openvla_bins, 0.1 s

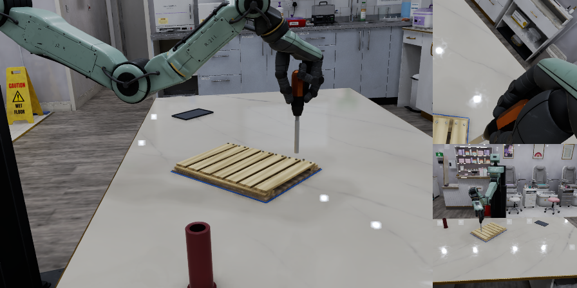R 197 -118 1046, 5 95 32, 93 -16 33, 19, tips 20 36 148, 31 73 150, 9 76 150, -13 52 67. Base. Camera 445, -5 -95 -32

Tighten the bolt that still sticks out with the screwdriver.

134 127 140 128 119 125 10 128 128 128 128 128 128 128 128 128 128 128 128 128 128 128
